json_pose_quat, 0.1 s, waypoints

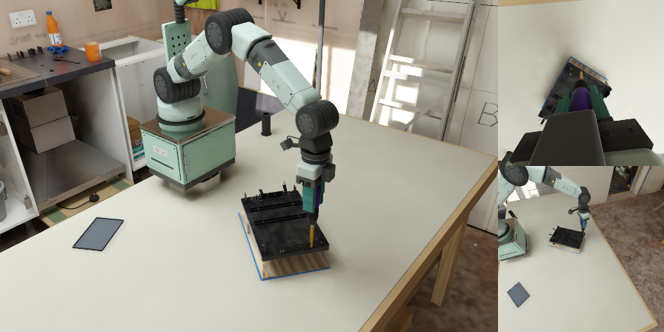R 587 -116 218, 0 0 -100, 12 -99 0, 34. Camera 1074 -875 838, -59 64 -50, 75 66 -3
{"arm": {"position": [0.587, -0.116, 0.218], "rotation": [0.000, 0.998, 0.061, 0.001], "gripper": 0.034}}

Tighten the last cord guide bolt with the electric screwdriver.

{"arm": {"position": [0.587, -0.116, 0.216], "rotation": [0.001, 0.998, 0.057, 0.003], "gripper": 0.000}}
